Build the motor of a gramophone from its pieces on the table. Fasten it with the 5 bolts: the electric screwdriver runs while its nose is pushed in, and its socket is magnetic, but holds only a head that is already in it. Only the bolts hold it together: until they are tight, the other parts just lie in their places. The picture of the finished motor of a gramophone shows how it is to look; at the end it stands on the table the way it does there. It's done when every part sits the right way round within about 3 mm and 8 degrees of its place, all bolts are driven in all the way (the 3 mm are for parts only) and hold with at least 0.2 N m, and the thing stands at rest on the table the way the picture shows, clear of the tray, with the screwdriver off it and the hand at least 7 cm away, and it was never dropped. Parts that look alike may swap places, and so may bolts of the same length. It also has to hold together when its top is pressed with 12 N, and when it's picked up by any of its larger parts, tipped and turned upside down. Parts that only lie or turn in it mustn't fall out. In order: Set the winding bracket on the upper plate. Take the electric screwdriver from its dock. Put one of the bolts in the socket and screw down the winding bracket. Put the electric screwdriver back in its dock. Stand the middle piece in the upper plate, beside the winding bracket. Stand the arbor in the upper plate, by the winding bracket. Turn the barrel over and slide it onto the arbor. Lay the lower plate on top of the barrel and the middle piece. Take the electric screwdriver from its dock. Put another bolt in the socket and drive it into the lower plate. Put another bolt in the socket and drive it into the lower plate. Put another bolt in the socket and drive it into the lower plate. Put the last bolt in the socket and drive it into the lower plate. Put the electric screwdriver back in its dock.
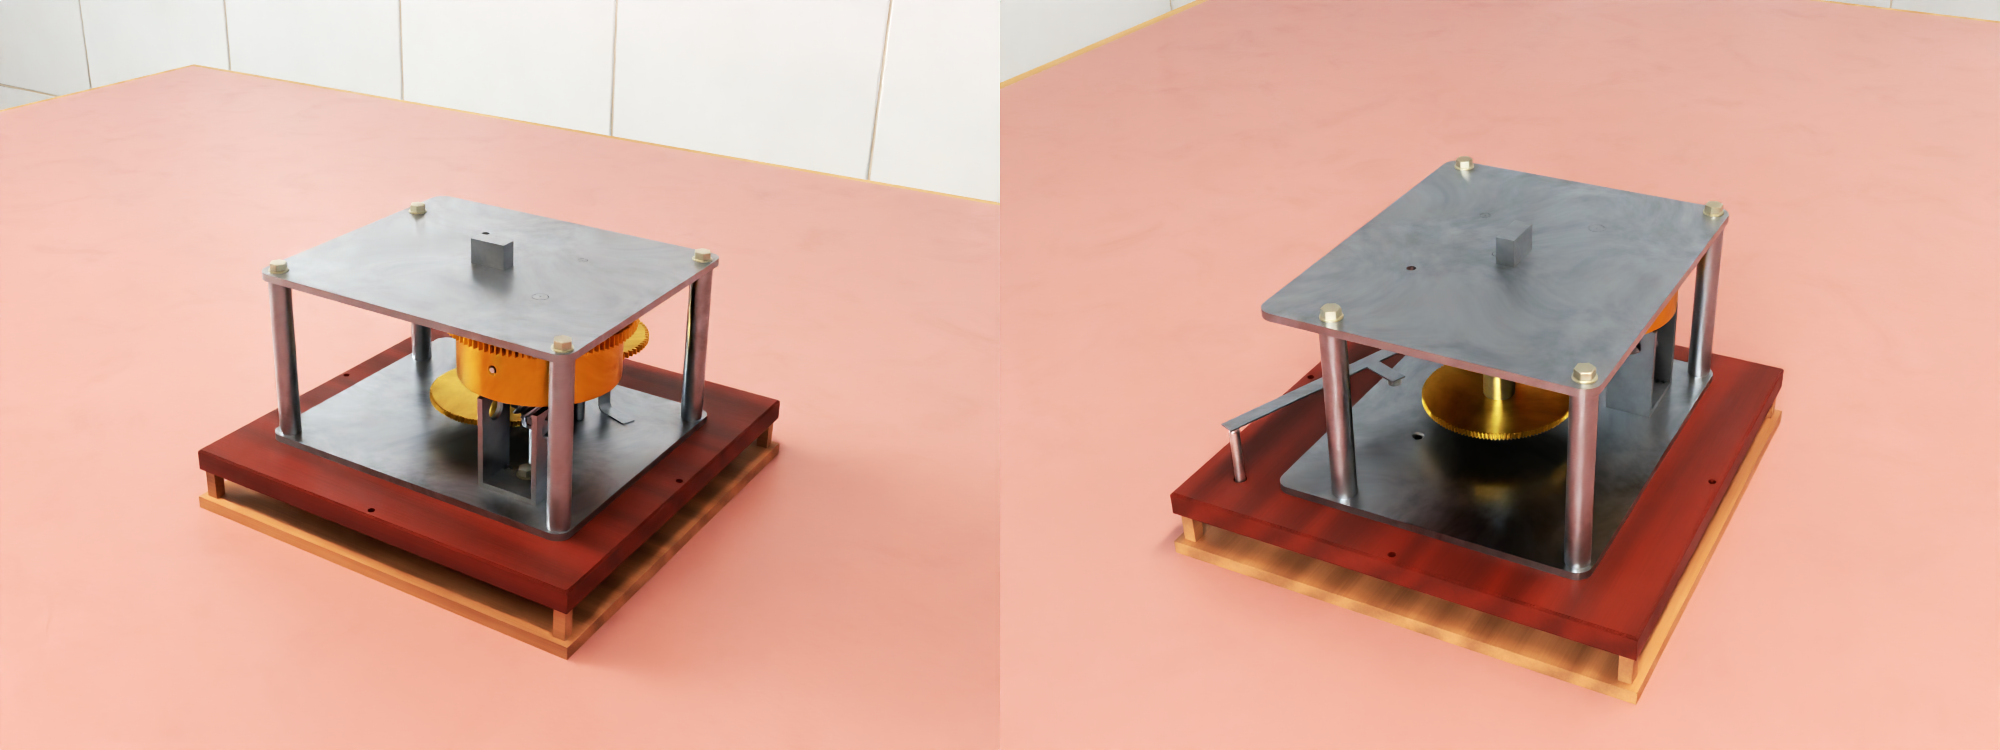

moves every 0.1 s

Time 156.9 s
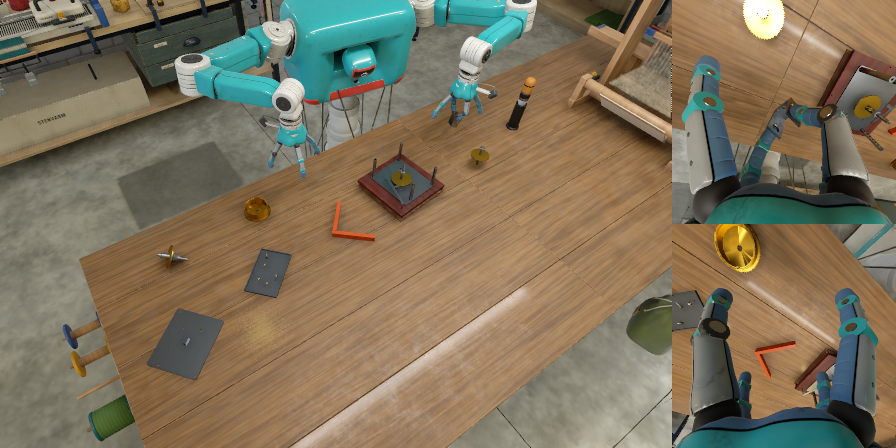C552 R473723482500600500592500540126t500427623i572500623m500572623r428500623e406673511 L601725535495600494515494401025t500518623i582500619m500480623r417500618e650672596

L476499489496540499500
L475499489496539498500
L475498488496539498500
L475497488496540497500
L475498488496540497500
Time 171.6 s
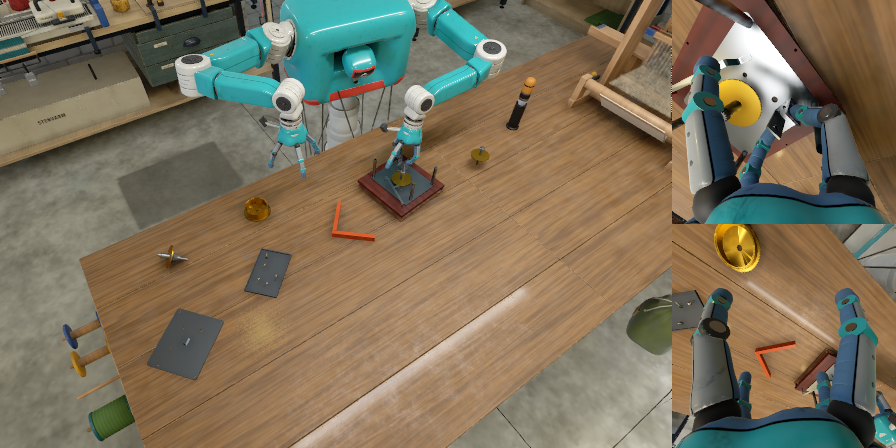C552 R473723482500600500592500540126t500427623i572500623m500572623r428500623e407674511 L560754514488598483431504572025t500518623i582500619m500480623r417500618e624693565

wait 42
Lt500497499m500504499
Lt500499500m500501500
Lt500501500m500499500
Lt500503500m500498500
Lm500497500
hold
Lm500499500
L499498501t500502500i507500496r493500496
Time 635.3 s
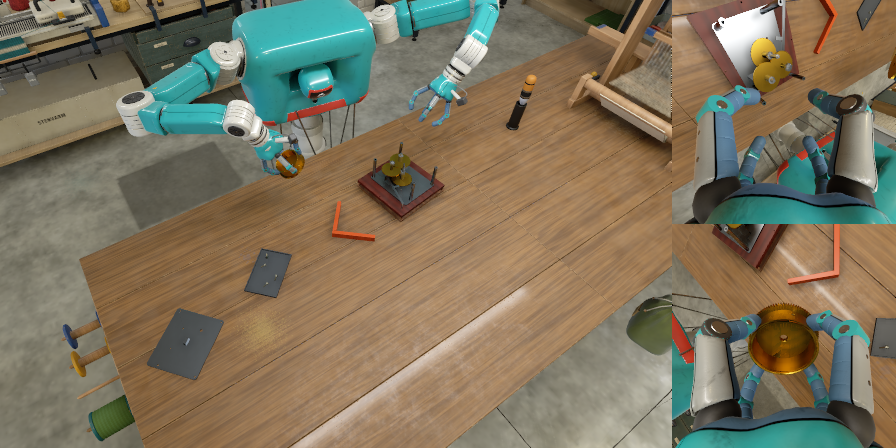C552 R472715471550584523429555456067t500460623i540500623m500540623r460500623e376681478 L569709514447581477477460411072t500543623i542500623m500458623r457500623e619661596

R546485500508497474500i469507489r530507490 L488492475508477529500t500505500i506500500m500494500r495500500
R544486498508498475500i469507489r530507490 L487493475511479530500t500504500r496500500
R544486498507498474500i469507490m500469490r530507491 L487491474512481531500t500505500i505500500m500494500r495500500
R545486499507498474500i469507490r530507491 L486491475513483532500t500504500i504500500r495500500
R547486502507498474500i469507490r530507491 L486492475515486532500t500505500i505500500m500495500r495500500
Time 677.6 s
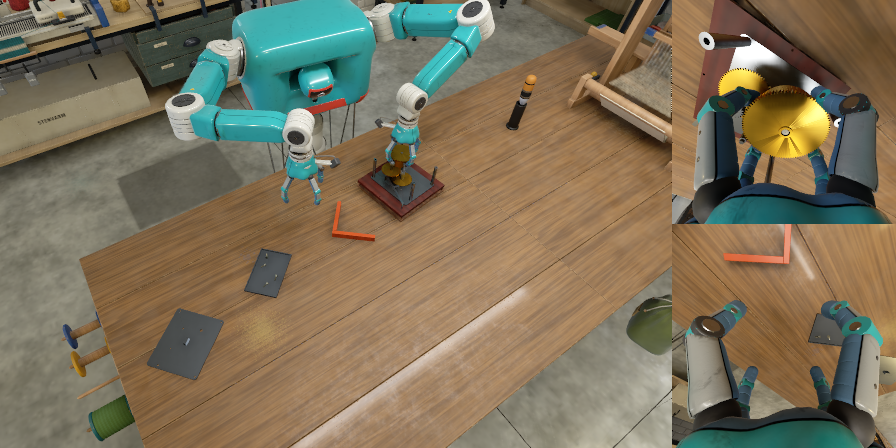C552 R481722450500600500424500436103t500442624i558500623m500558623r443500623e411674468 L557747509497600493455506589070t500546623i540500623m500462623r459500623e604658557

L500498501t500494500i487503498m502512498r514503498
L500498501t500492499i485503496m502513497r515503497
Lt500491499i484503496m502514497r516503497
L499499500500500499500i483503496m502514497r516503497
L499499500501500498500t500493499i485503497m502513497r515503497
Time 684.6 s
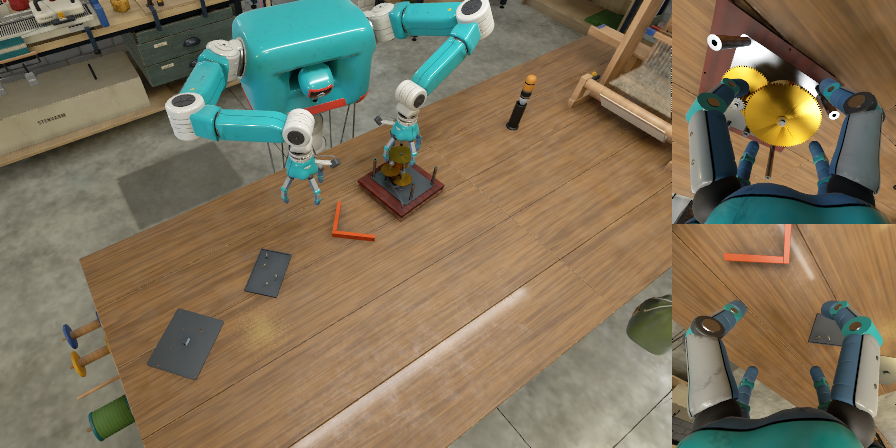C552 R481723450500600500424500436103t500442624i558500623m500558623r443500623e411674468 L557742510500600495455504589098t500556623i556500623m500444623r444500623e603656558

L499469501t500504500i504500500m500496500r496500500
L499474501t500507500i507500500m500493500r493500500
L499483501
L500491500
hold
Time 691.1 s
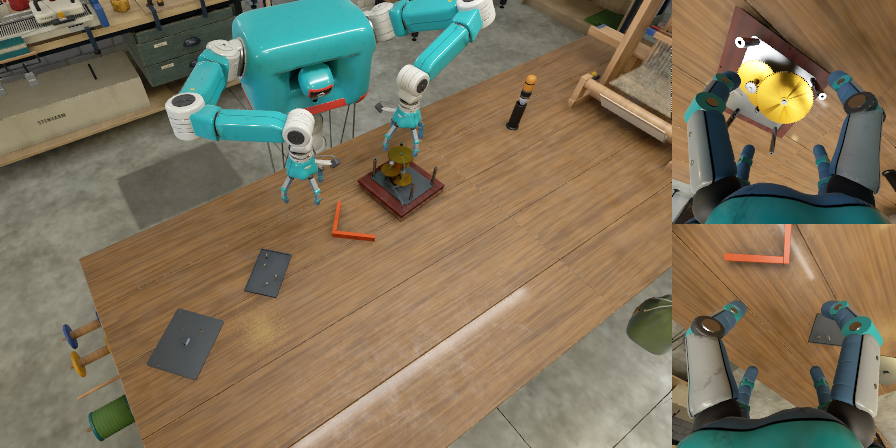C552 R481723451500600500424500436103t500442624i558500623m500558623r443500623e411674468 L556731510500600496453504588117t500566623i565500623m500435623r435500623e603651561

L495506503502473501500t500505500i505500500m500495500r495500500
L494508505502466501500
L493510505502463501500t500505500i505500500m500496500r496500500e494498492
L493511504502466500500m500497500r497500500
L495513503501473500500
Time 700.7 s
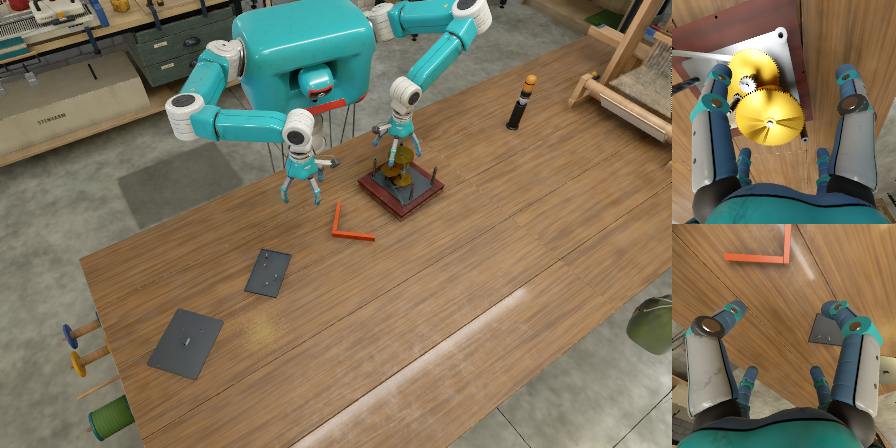C552 R481723450500600500424500436103t500442624i558500623m500558623r443500623e411674468 L552742512500600500406500533126t500573623i573500623m500427623r427500623e599652555

L500513501
L501505502e499500497
hold
L500499503
L501500503
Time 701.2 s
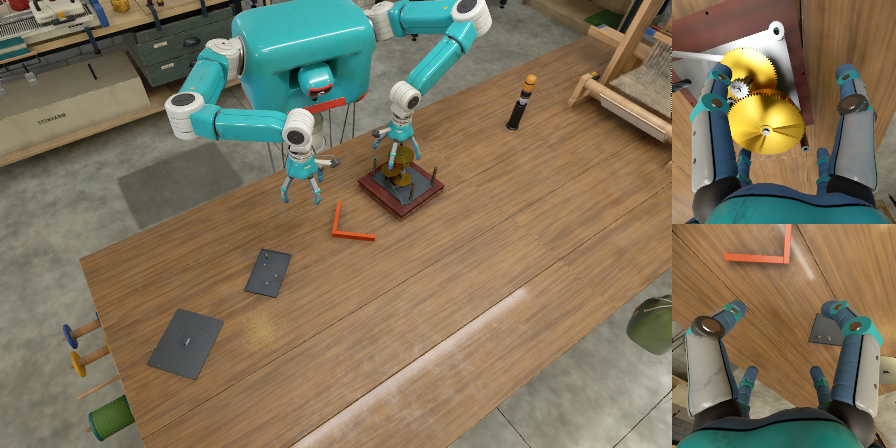C552 R481723450500600500424500436103t500442624i558500623m500558623r443500623e411674468 L553745513500600500406499533126t500573623i573500623m500427623r427500623e599653554

L501498503
hold
hold
L500499501
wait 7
Li499500500
hold
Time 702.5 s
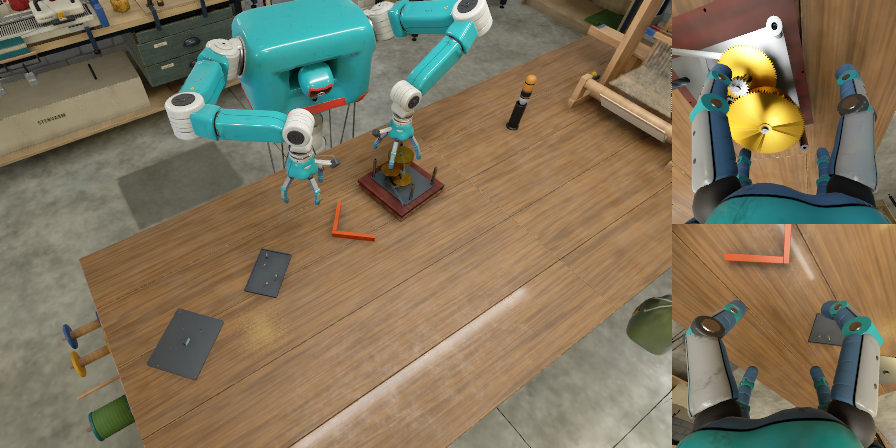C552 R481722450500600500424500436103t500442624i558500623m500558623r443500623e411674468 L553745513500600500406499533126t500573623i573500623m500427623r427500623e600653554

L499497500
L498491497
L498483495
L502476495
L507473496i501500500
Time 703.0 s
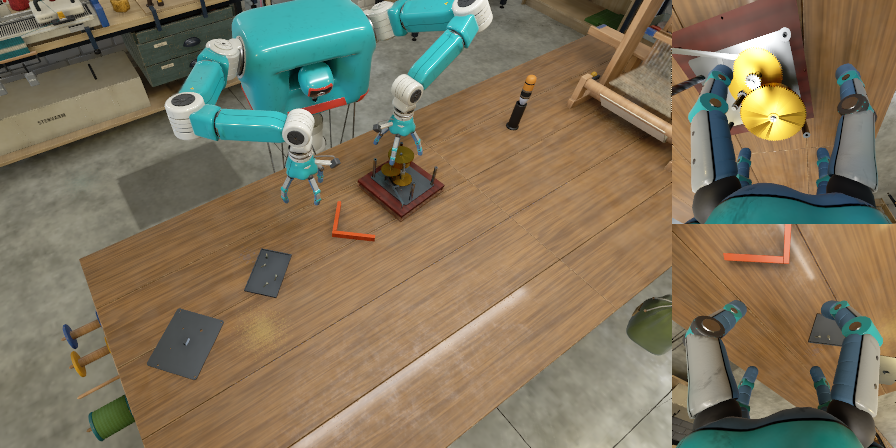C552 R481722450500600500424500436103t500442624i558500623m500558623r443500623e411674468 L553737511500600500406500533126t500573623i572500623m500427623r427500623e600651556

L507476497
L505482497
L503490498
hold
hold
hold
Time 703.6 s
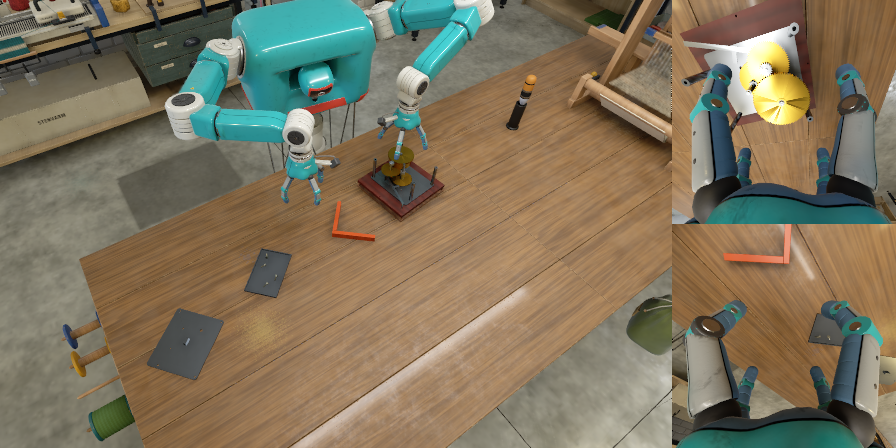C552 R481723450500600500424500436103t500442624i558500623m500558623r443500623e411674468 L556731510499600500406499533126t500573623i573500623m500427623r427500623e601648559

hold
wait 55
L497503503
L494510505
L492516505
L492519505
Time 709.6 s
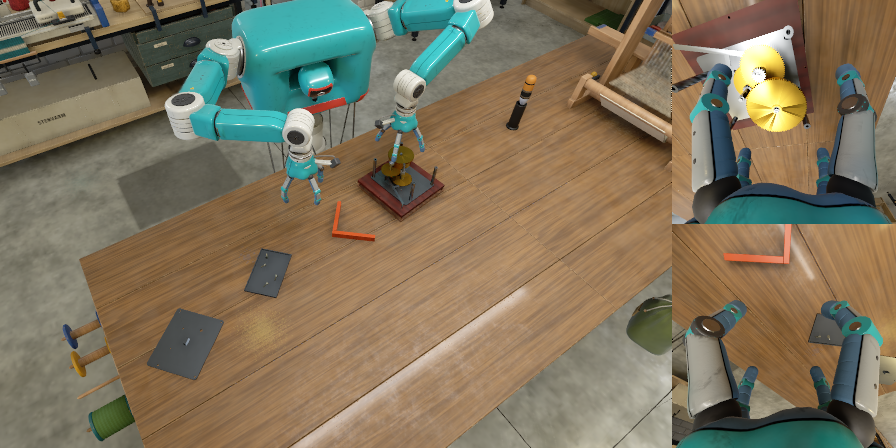C552 R481723450500600500424500436103t500442624i558500623m500558623r443500623e411674468 L554736511500600500406500533126t500573623i573500623m500427623r427500623e600650557

L495520504e495507491
L498519502
L500514501
L501506502
L501501503
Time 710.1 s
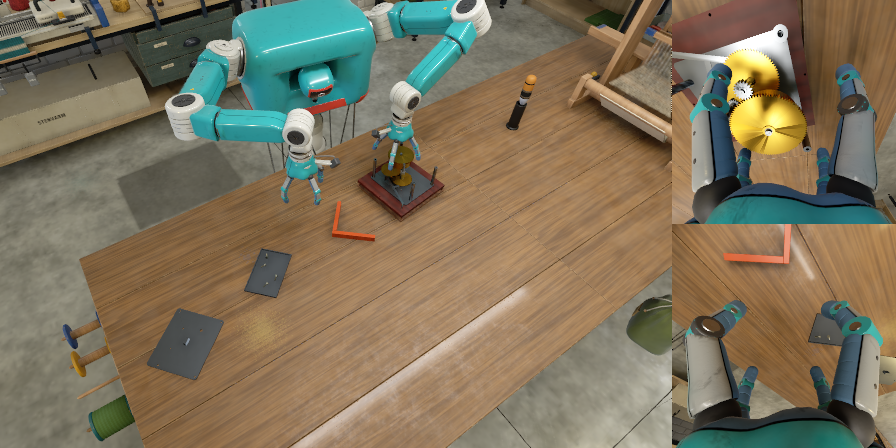C552 R481722450500600500424500436103t500442624i558500623m500558623r443500623e411674468 L553745512500600500406499533126t500573623i573500623m500427623r427500623e599654554

L501499503
L501498503
L500498503
hold
L500498502
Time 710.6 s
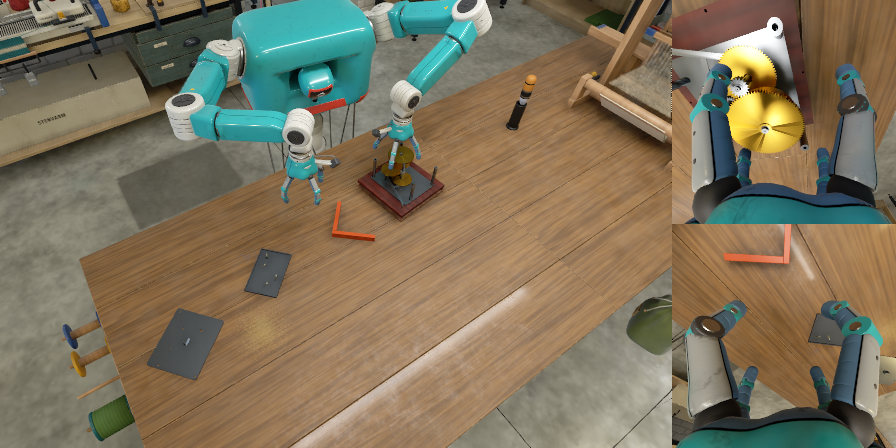C552 R481722450500600500424500436103t500442624i558500623m500558623r443500623e411674468 L553745513500600500406500533126t500573623i573500623m500427623r427500623e600653555

hold
hold
hold
Li499500500
hold
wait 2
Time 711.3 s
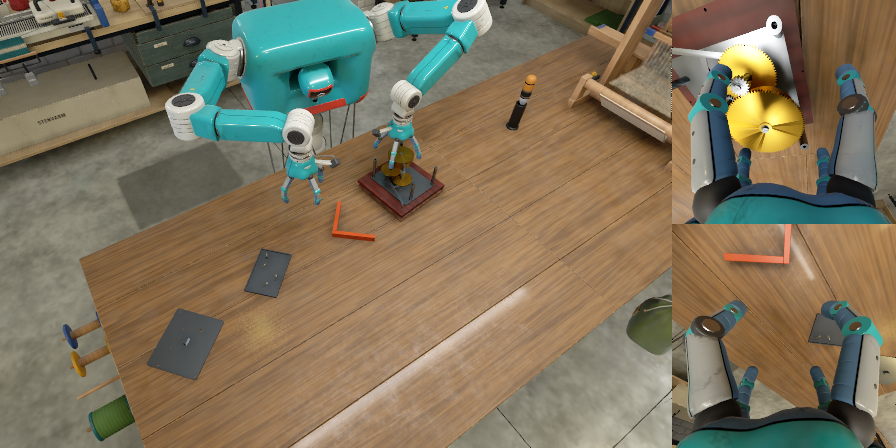C552 R481722450500600500424500436103t500442624i558500623m500558623r443500623e411674468 L553745514500600500406500533126t500573623i573500623m500427623r427500623e600653555

L499498500
L499493499
L499486497
L501478495
L505473495
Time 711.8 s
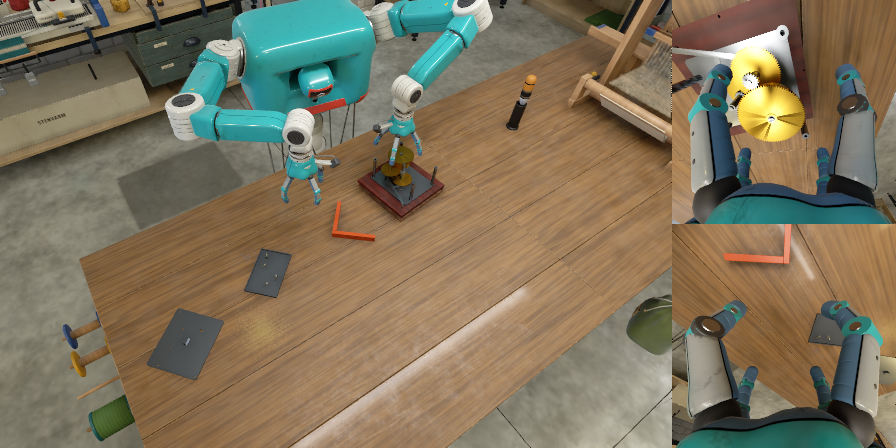C552 R481722450500600500424500436103t500442624i558500623m500558623r443500623e411674468 L553739512499600500406499533126t500573623i573500623m500427623r427500623e600651556

L507474495
L507481495
L504489497
L502495499
hold
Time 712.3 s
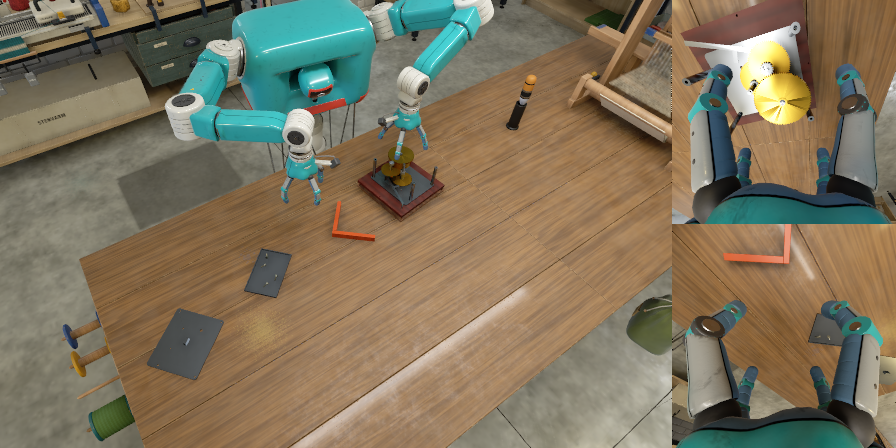C552 R481723450500600500424500436103t500442624i558500623m500558623r443500623e411674468 L556731510499600500406499533126t500573623i573500623m500427623r427500623e601648559

hold
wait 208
L500499499500500499500
L500499492499500495500
L502498484497501492500
L503498478496501490500e483494483
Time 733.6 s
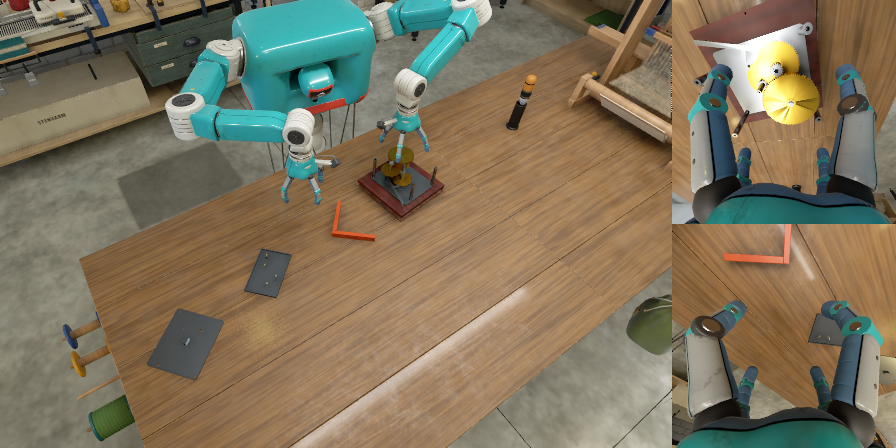C552 R481723450500600500424500436103t500442624i558500623m500558623r443500623e411674468 L557731506506600498406506534126t500573623i573500623m500427623r427500623e598648556

L504500476496501489500
L505505478496501490500
L506511484497501493500
L504515493498500496500
L501515499
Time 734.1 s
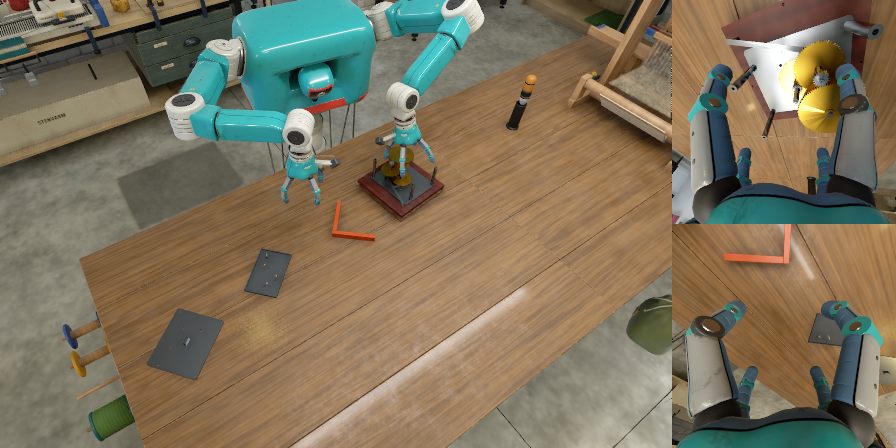C552 R481723450500600500424500436103t500442624i558500623m500558623r443500623e411674468 L560736495521597492409522534126t500573623i573500623m500427623r427500623e590649548

L499511501
L499507500
hold
hold
hold
hold
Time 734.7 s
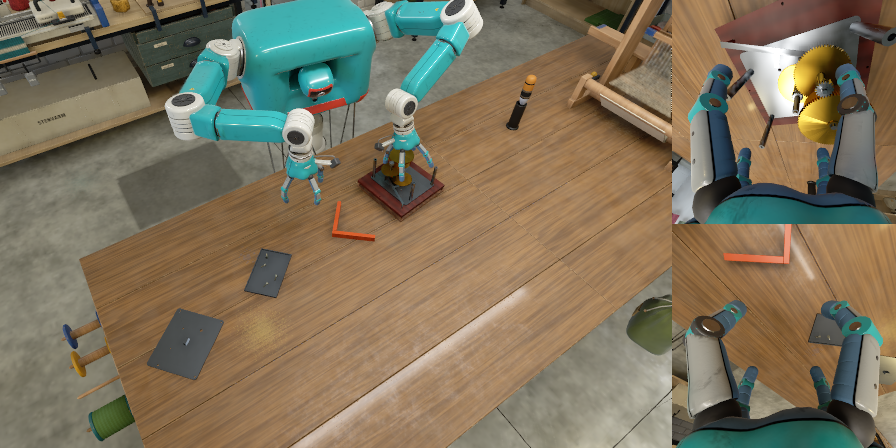C552 R481722450500600500424500436103t500442624i558500623m500558623r443500623e411674468 L560740495521597492409523534126t500573623i573500623m500427623r427500623e590651546

L500499501
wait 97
L501499501
L502499501
L502498501
L502498500
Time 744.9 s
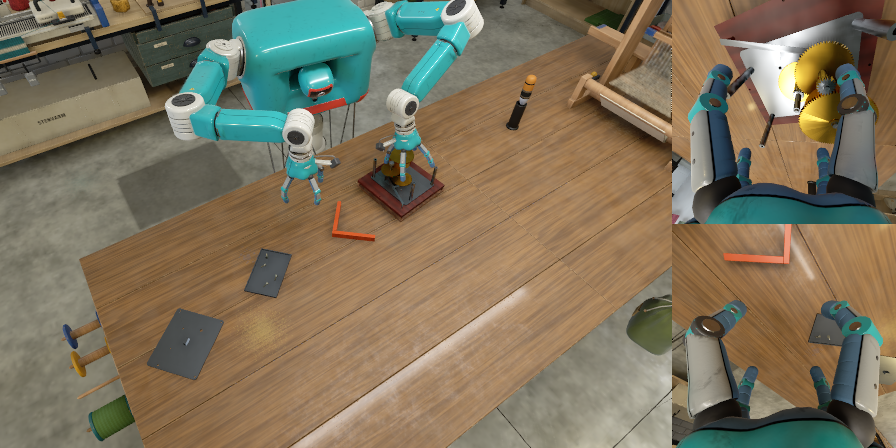C552 R481722450500600500424500436103t500442624i558500623m500558623r443500623e411674468 L560740495521597492409522534126t500573623i573500623m500427623r427500623e591651547

L502498500
hold
hold
L500498500
hold
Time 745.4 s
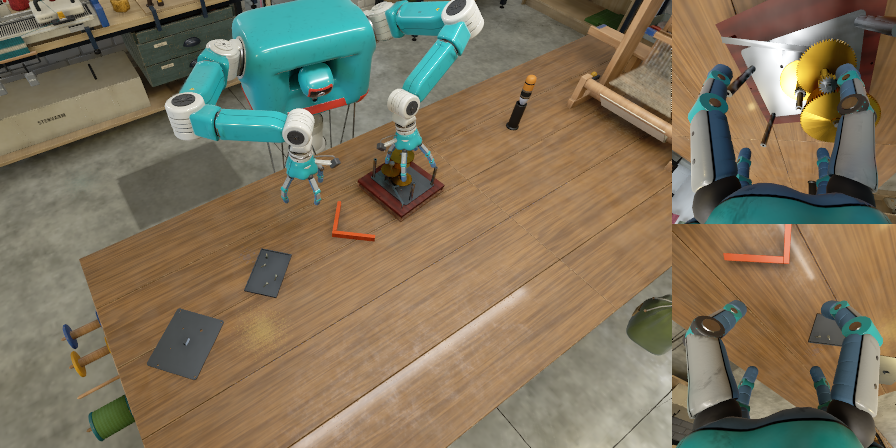C552 R481722450500600500424500436103t500442624i558500623m500558623r443500623e411674468 L561740495521597492409522534126t500573623i573500623m500427623r427500623e591651547

hold
L500499501
hold
hold
hold
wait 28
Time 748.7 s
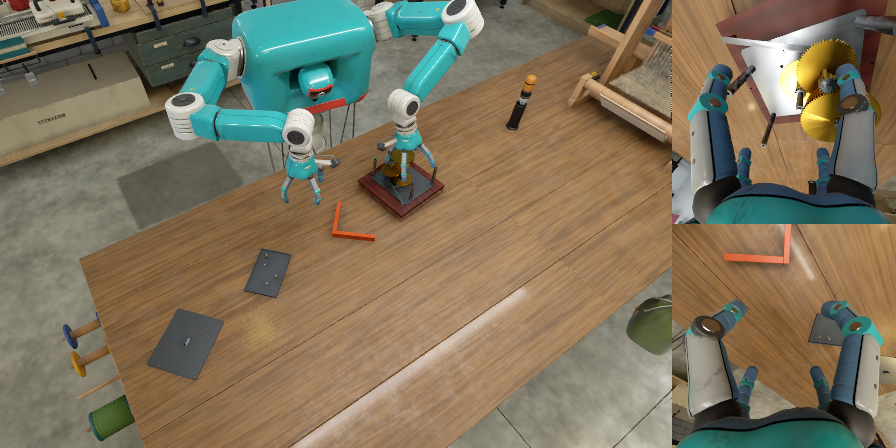C552 R481722450500600500424500436103t500442624i558500623m500558623r443500623e411674468 L561740495521597492409522534126t500573623i573500623m500427623r427500623e591651547

hold
hold
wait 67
L499498500
L499499499
L499499498
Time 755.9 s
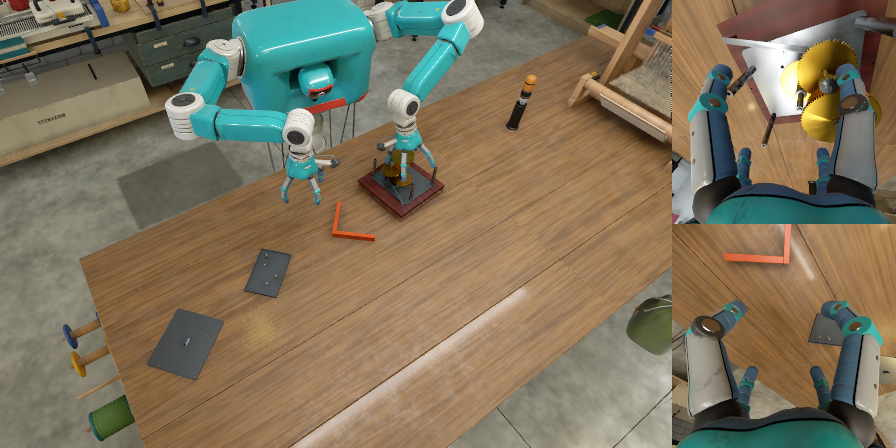C552 R481722450500600500424500436103t500442624i558500623m500558623r443500623e411674468 L561740495521597492409522534126t500573623i573500623m500427623r427500623e591652547

hold
hold
hold
hold
hold
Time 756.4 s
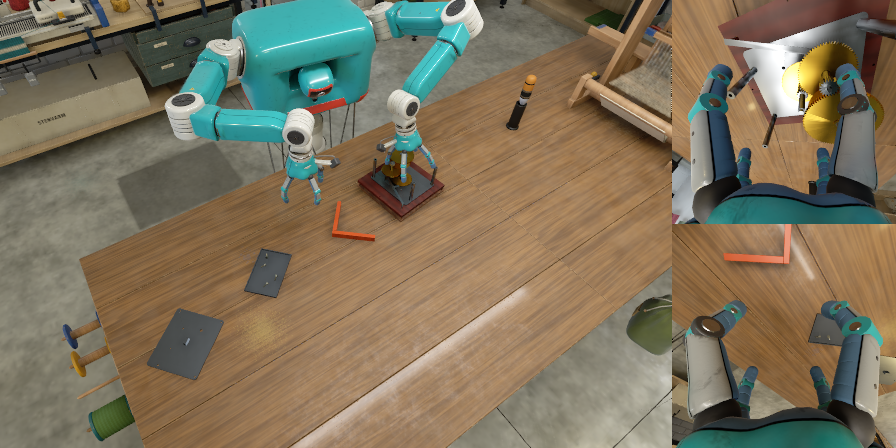C552 R481722450500600500424500436103t500442624i558500623m500558623r443500623e411674468 L561740494521597492409522534126t500573623i573500623m500427623r427500623e591652546

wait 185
L499495501
L497490501
L495486505501501501500
L494484510502501503500
L494487515503501505500
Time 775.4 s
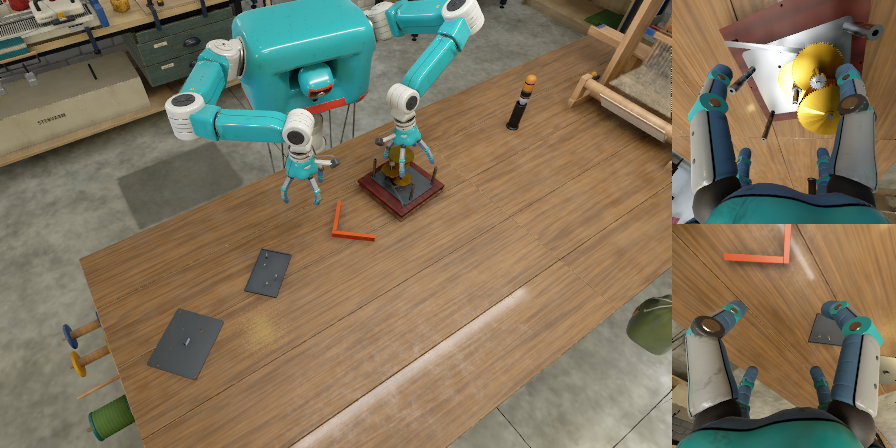C552 R481722450500600500424500436103t500442624i558500623m500558623r443500623e411674468 L559735496519598493408520535126t500573623i573500623m500427623r427500623e591649548

L493494520505501506500e507496510
L491499524506502507500
L490501525505502508500
L491505523505502508500
L493511519504501506500
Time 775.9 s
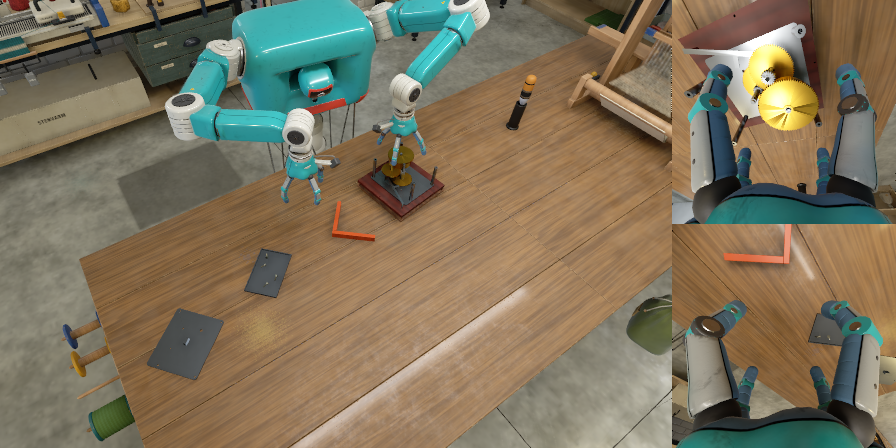C552 R481722451500600500424500436103t500442624i558500623m500558623r443500623e411674468 L555735508506600502408504539126t500573623i573500623m500427623r427500623e597649554

L495514512503501504500
L498513505
L500511502
L500509501
L500506500
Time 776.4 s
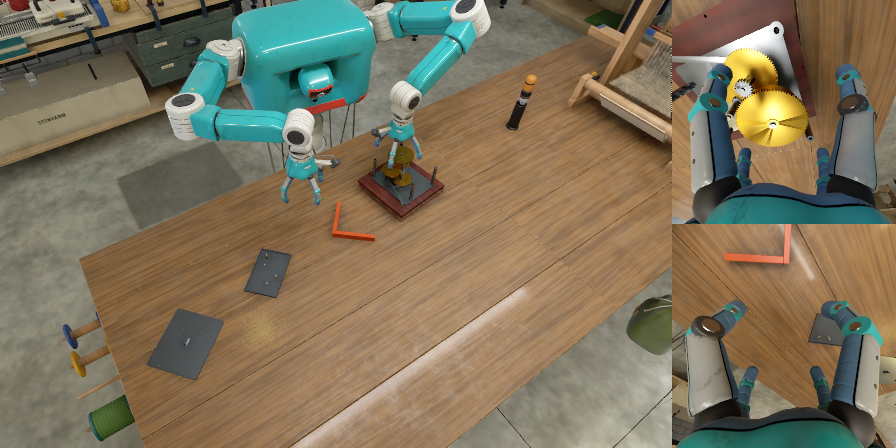C552 R481722450500600500424500436103t500442624i558500623m500558623r443500623e411674468 L553743512502600505408500540126t500573623i573500623m500427623r427500623e598654553

hold
hold
hold
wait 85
L500498502
L500498503
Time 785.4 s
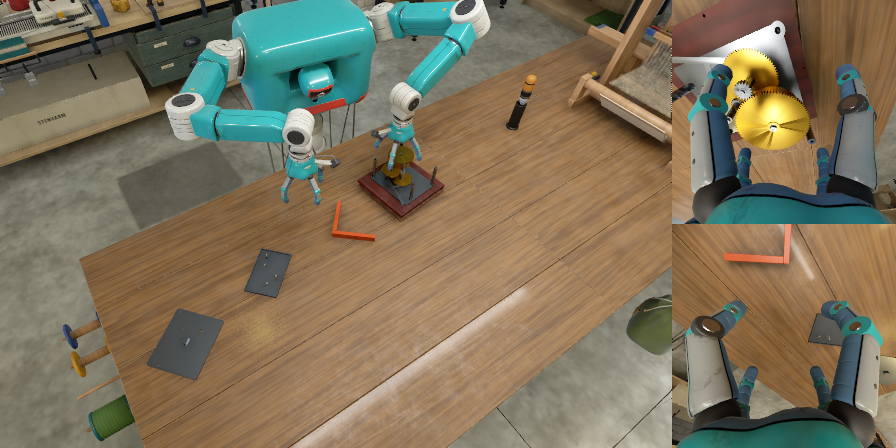C552 R481722450500600500424500436103t500442624i558500623m500558623r443500623e411674468 L553743512502600505408500540126t500573623i573500623m500427623r427500623e598654553

L501499503
L501499504
L501499504
L500499503e499497501
L500499502
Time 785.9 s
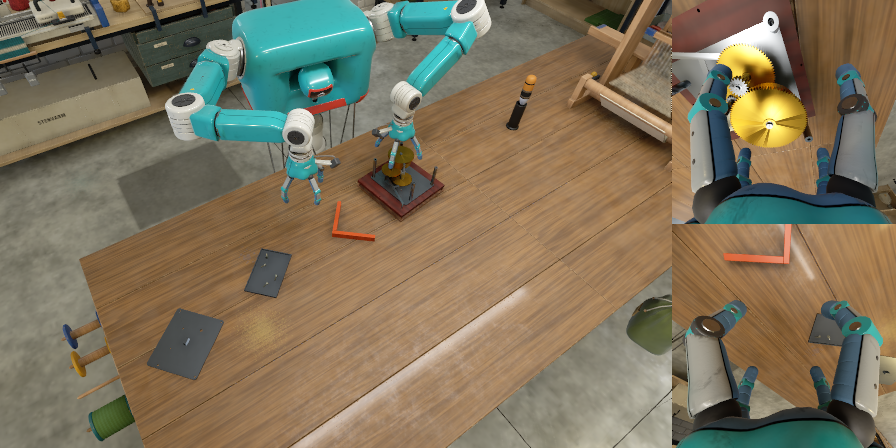C552 R481723450500600500424500435103t500442624i558500623m500558623r443500623e411674468 L554743513502600505408500540126t500573623i573500623m500427623r427500623e599654553

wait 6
Li500500501
hold
hold
Li499500500
hold
hold
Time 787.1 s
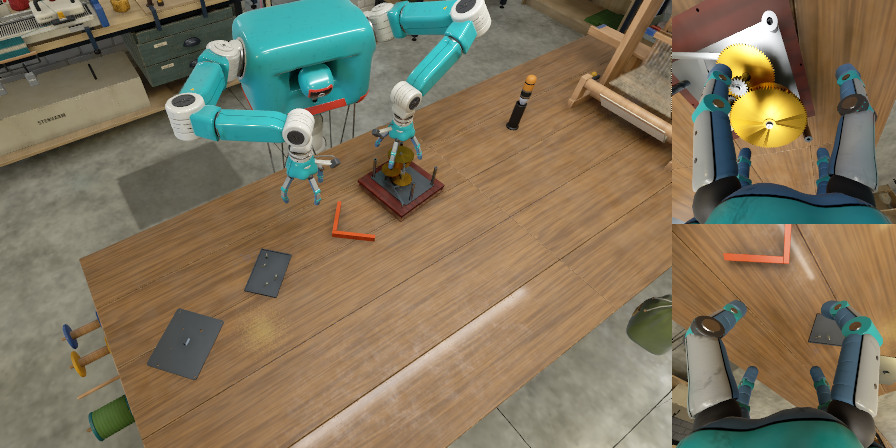C552 R481722450500600500424500436103t500442624i558500623m500558623r443500623e411674468 L554743513502600505408500540126t500573623i573500623m500427623r427500623e599653554

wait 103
L499498500
hold
hold
hold
L499498500
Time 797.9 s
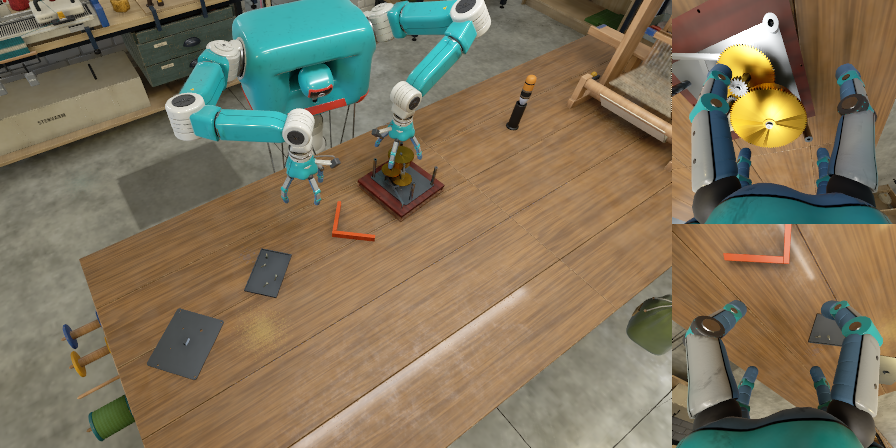C552 R481722450500600500424500436103t500442624i558500623m500558623r443500623e411674468 L554743513502600505408500540126t500573623i573500623m500427623r427500623e598653553

L499498499
hold
hold
L499499500
hold
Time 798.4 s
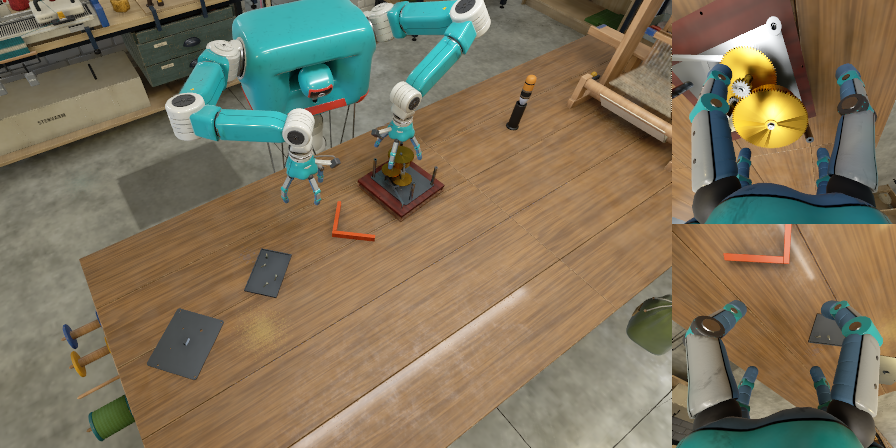C552 R481722450500600500424500436103t500442624i558500623m500558623r443500623e411674468 L554743512502600505408500540126t500573623i573500623m500427623r427500623e598653553

L499495499
L499488500
L501481499499500500500
L503476497497500501500
L505477496497500502500
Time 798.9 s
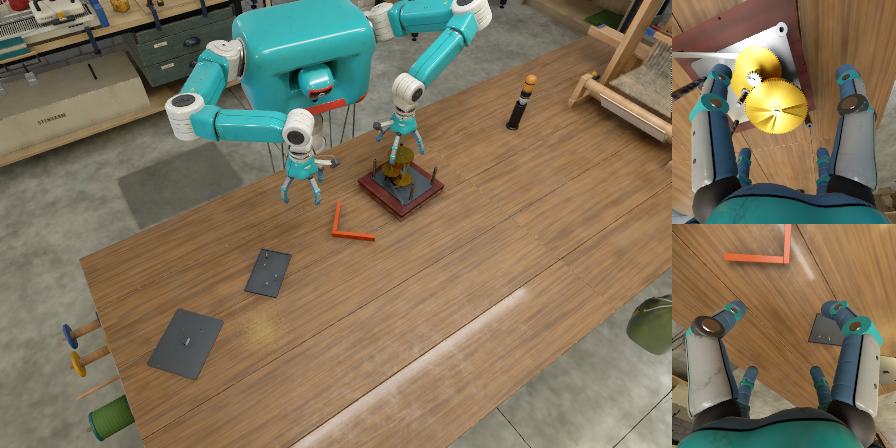C552 R481722450500600500424500436103t500442624i558500623m500558623r443500623e411674468 L555735511501600502408500540126t500573623i573500623m500427623r427500623e599650556

L505482497497500501500
L504489497498500501500
L502495499
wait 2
L499498501
hold
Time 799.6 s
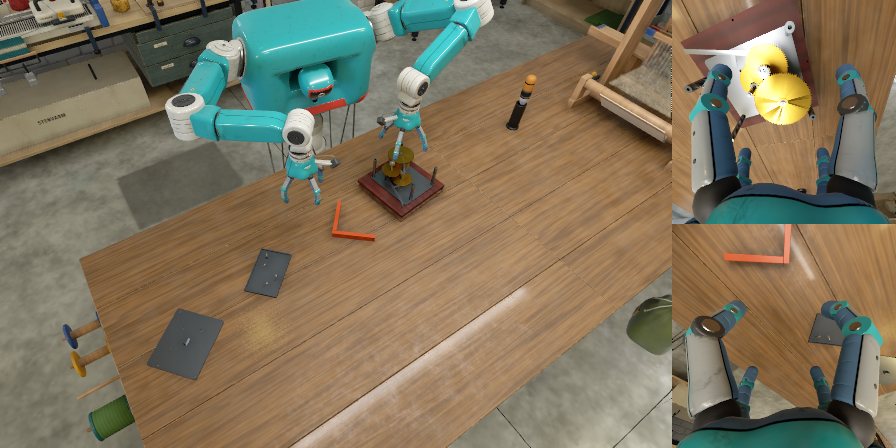C552 R481722450500600500424500436103t500442624i558500623m500558623r443500623e411674468 L556731510500600500408499540126t500573623i573500623m500427623r427500623e601649559

hold
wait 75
R501498501 L501499502 B500500504
R504498501500499500500 L502499504499499500500 B500500510
R509499502500498500500 L505499507499498500500 B500500518
R513498503500497500500 L507498510500497500500 B500501526
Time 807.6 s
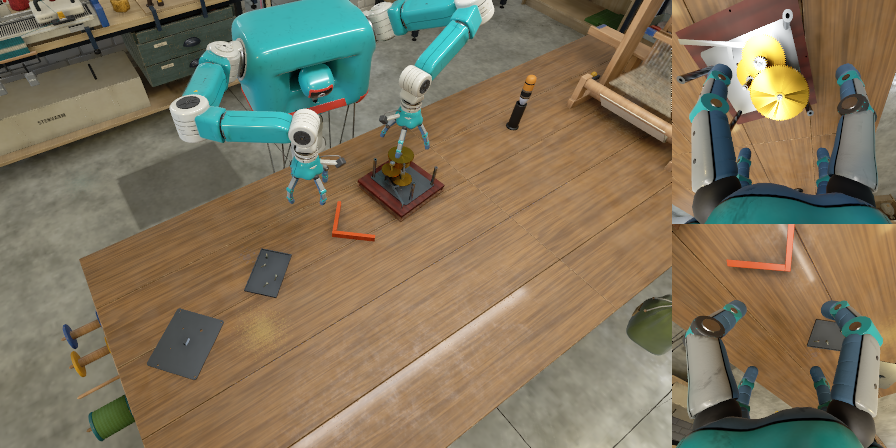C552 R486723451500600500426500432103t500442624i558500623m500558623r443500623e415674466 L559731513500600500407500537126t500573623i573500623m500427623r427500623e602649564

R515498503500497500500 L508498511500496500500 B500502533
R516499503500497500500 L508499511500497500500e504496510 B500503539
R516499504499497500500 L508499510500497500500 B500504545
R515498505499497500500 L508498510500497500500 B500506550
R513499505500497500500 L508499511500498500500 B500508555
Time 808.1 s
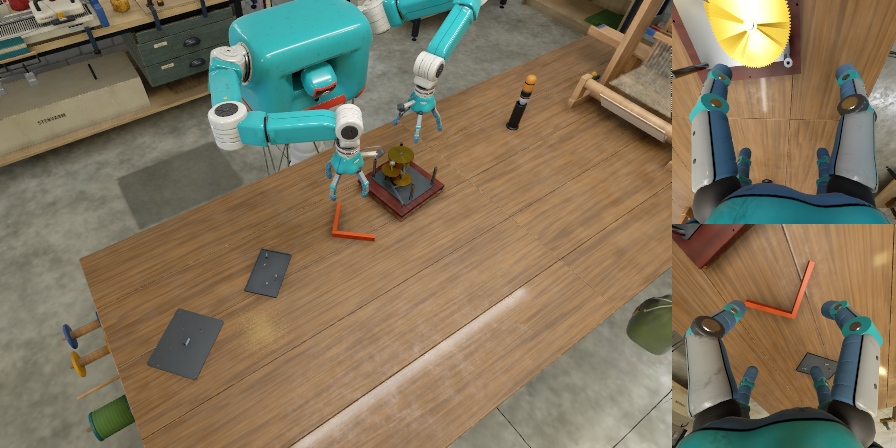C552 R514722456500600500443500418103t500442624i558500623m500558623r443500623e442674458 L571731532500600500401500515126t500573623i573500623m500427623r427500623e604648589

R513499506 L507499511500498500500 B500510559
R512498507500498500500 L506498511500498500500 B500512563
R512498508 L506498510500498500500 B500515567
R510499508500498500500 L505499511500498500500 B500517571
R509499509500498499500 L504499511500498500500 B501520574
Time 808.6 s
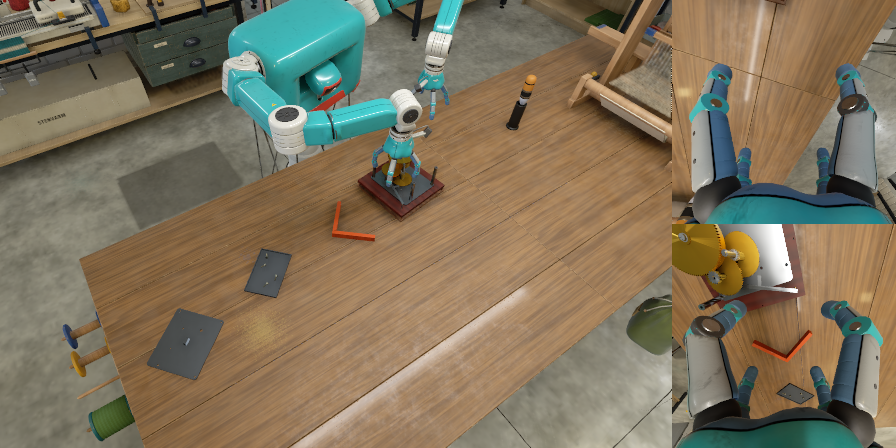C552 R546722470499600500466500406103t500442624i558500623m500558623r443500623e479675456 L581731559500600499401500489126t500573623i573500623m500427623r427500623e597648627

R509498509 L504498510 B502523576
R507498509500499500500 L504498510501499500500 B503525576
R504499507 L502499507 B503528577
R504498507 L502499507 B504531577
R503498505 L502499506 B505534572
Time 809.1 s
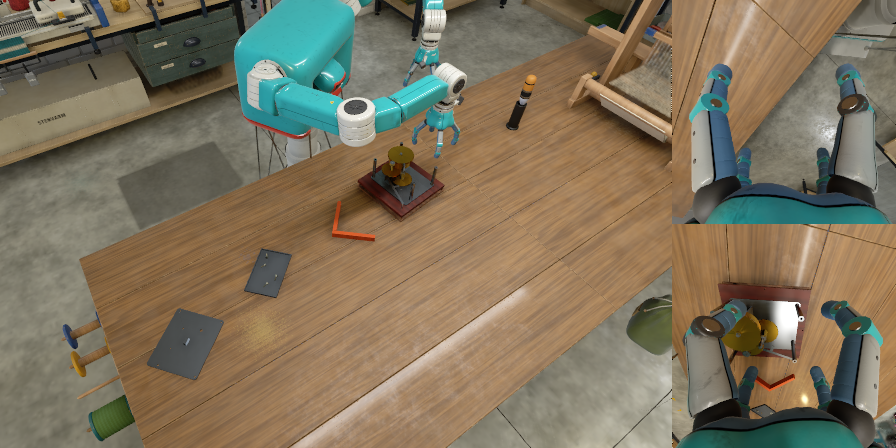C552 R581722504500600500502500400103t500442624i558500623m500558623r443500623e520675465 L582731599500600500411500454126t500573623i573500623m500427623r427500623e573649665

R499499503 L502498503 B506537567
R497499499500502500500 L504498499500502499500 B506540560
R496499496500503500500 L504498497500503500500 B505543555
R496498496500502500500 L504499497500503500500 B504545550
R496498497500502500500 L504499498 B503548546
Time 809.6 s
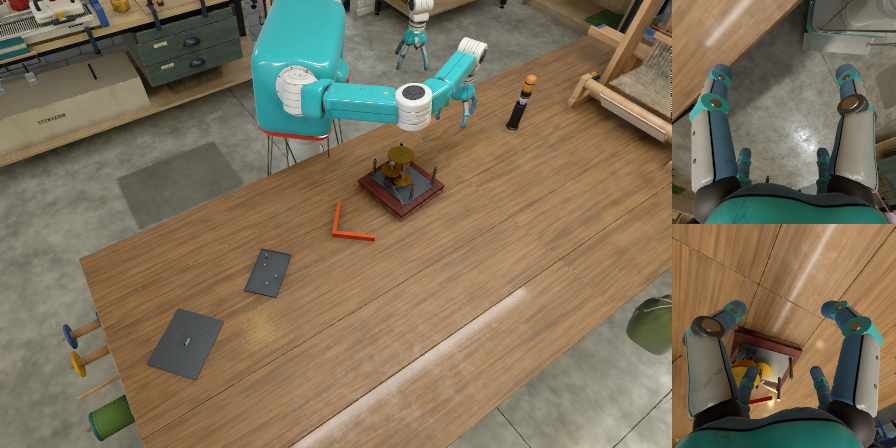C552 R600723536500600500530500405103t500442624i558500623m500558623r443500623e555675480 L574731628500600500427500431126t500573623i573500623m500427623r427500623e545649688

R497498497500502500500 L504498499500502500500 B503551543
R497499497500502499500 L503498500 B503553539
R498499498500502500500 L504499500500502500500 B502555534
R497498497500502500500 L503499499 B501557528
R497498494500502500500 L504498497500502500500 B501560521
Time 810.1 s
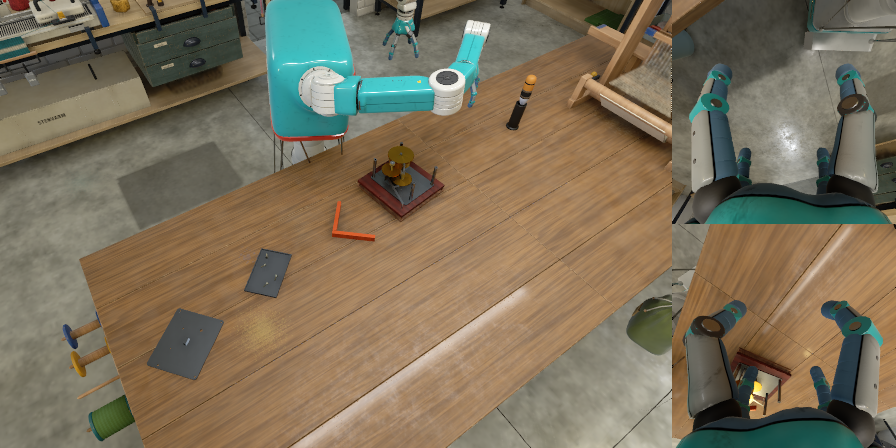C552 R607723559500600500546500411103t500442624i558500623m500558623r443500623e577674495 L566731645500600500441500420126t500573623i573500623m500427623r427500623e522650697

R498499492500503500500 L505498496500503500500 B500561515
R499499492500503500500 L506499496500503500500 B500563510
R497498492500502500500 L504498496500502500500 B499564510
R496497495500502500500 L502498498500502499500 B499565500
R498498490500503500500 L505498494500503500500 B498566493
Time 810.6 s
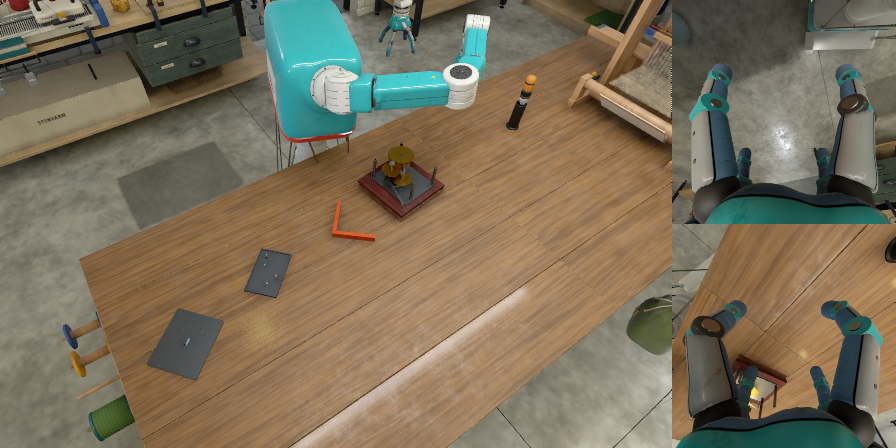C552 R610722568500600499551499414103t500442624i558500623m500558623r443500623e586674499 L564731652500600500446500416126t500573623i573500623m500427623r427500623e516650698

R498498489 L506497493500503500500 B495566493
R498499493500501500500 L502498496 B485566496
R498498505501499500500 L494498503500498500500 B469562520
R496496519500496499500 L484498512500495499500e487497507 B457560527
R497496518500496499500 L485498512500496499500 B449559527
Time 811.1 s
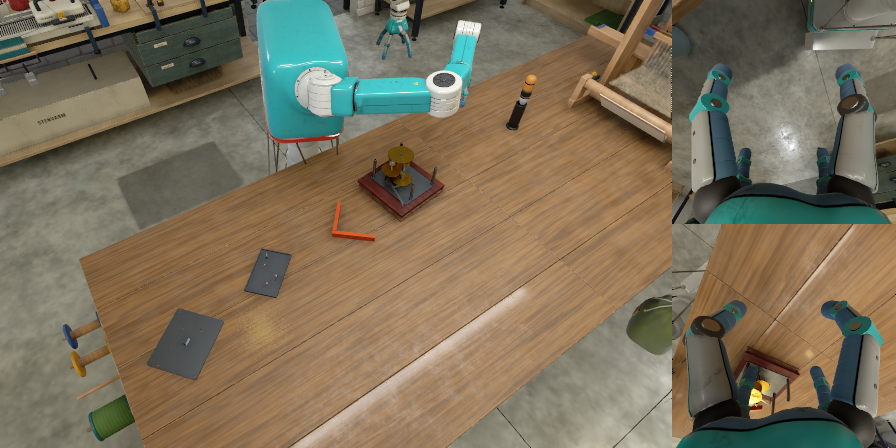C552 R598722560500600500546500411103t500442624i558500623m500558623r443500623e570674493 L556731646500600500441500419126t500573623i573500623m500427623r427500623e511649695

R500499507500498500500 L493498504500498500500 B443558527
R502499501500499500500 B440557527
L498499499 B442556527
R499498499 L498499499 B448555527
L500499498 B459554528
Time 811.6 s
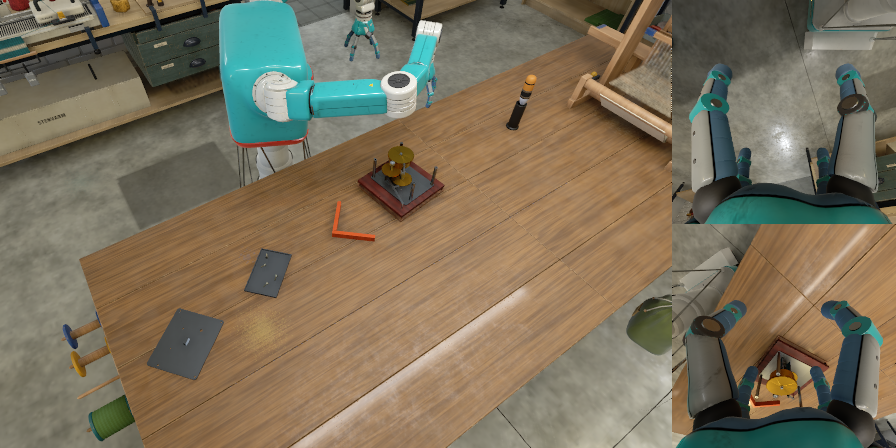C552 R570722557500600500548500412103t500442624i558500623m500558623r443500623e543675490 L526731642500600500443500418126t500573623i573500623m500427623r427500623e481649691

R502500498 L502499497 B472554528
R503500498 B485554526
R501499495 L503499497 B493554519
R498499489500502500500 L506499492500502500500 B496555496
R498499468500507500500 L517498479500507500500 B497556462
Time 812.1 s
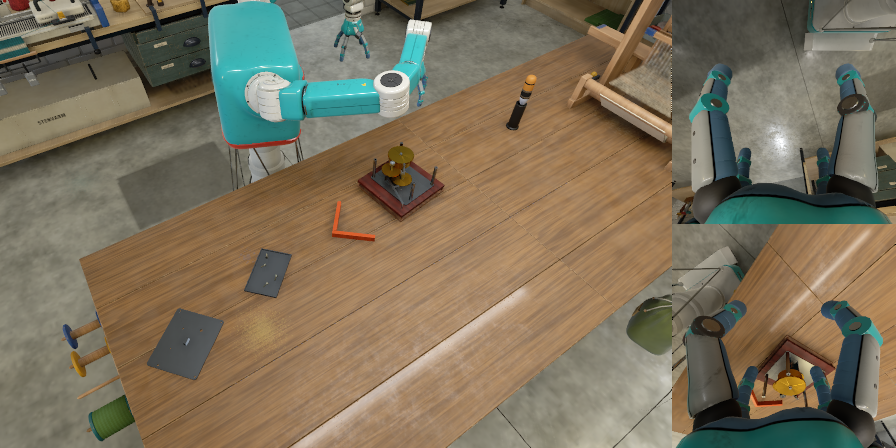C552 R564722560500600500552500414103t500442624i558500623m500558623r443500623e538675489 L519732643500600500446500416126t500573623i573500623m500427623r427500623e475649689

R495498451501510500500 L524497466501510500500 B495555449
R493498461501508500500 L517498470500508500500 B494552453
R494498483 L505499485 B494548456
R497498493 L501499494 B495546452
R498499489499501501500 L502499490500501499500 B495543450
